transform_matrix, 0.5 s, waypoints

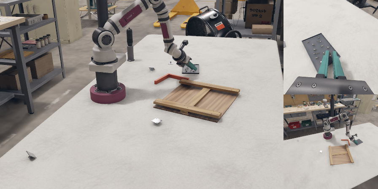R 341 412 787, 37 67 -64, 87 -49 0, 12. Camera 624 -1317 1419, -30 86 -41, 95 31 -4
matrix: 0.314 0.872 0.375 0.341 0.559 -0.489 0.670 0.412 0.767 0.000 -0.641 0.787; gripper: 0.012

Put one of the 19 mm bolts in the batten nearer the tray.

matrix: 0.314 0.872 0.375 0.341 0.559 -0.489 0.669 0.412 0.767 0.000 -0.641 0.777
